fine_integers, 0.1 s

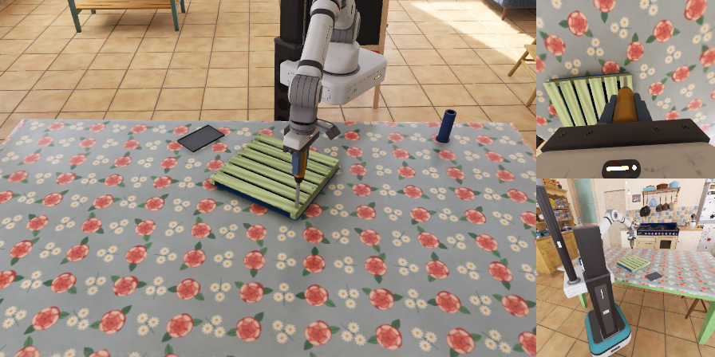R 377 -595 948, -1 -1 -100, 21 -98 1, 28. Base. Camera 957 -1316 1672, -54 55 -64, 72 69 0
37658,-59522,94816,31141,3261,-163,2815,0,0,0

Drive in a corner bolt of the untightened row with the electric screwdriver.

36223,-59625,98560,31188,3267,-74,879,7,-9,5
